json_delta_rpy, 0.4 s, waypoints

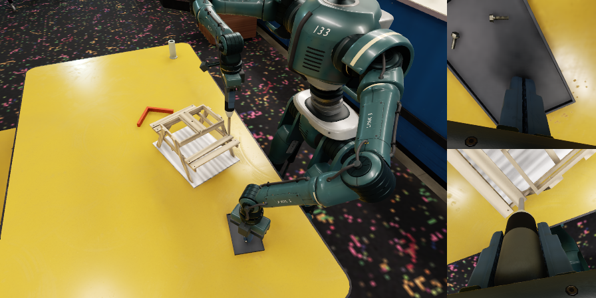R 330 -82 269, 1 0 -100, -18 -98 0, 36. L 418 295 15, 0 0 -100, -58 81 0, 2. Base. Camera 667 712 885, -26 -66 -70, -93 37 0

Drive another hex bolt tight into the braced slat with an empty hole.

{"right": {"position": {"x": -1.2, "y": 5.1, "z": 0.9}, "grip": 0.00}, "left": {"position": {"x": -0.2, "y": -0.1, "z": 3.0}, "rotation": {"roll": 0.0, "pitch": 0.0, "yaw": 0.4}, "grip": 0.00}, "base": {"forward": 0.0, "left": -0.1, "turn_left": 0.0}}
